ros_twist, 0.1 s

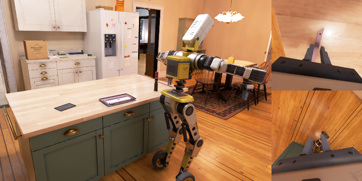R 357 -326 143, 0 1 -100, -58 -82 0, 27. L 343 598 27, -11 -1 -99, -99 -8 11, 24. Base. Camera -1055 -1151 620, 45 84 -30, 89 -46 2

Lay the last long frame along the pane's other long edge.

right_twist: {linear: {x: 0.000, y: 0.000, z: 0.000}, angular: {x: 0.00, y: 0.00, z: 0.00}}
right_gripper: {position: 0.027}
left_twist: {linear: {x: -0.002, y: 0.003, z: -0.032}, angular: {x: 0.00, y: 0.00, z: 0.00}}
left_gripper: {position: 0.024}
cmd_vel: {linear: {x: 0.000, y: 0.000}, angular: {z: 0.00}}
